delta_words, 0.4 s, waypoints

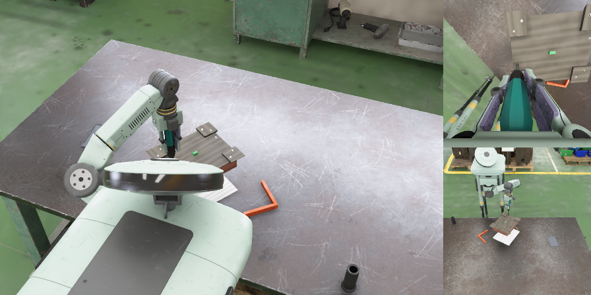R -182 1129 1203, 0 100 -1, 86 1 51, 27. Base. Camera 1448, -1 69 73, 100 1 0

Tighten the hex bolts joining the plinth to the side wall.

R up 1 cw 17 close 27
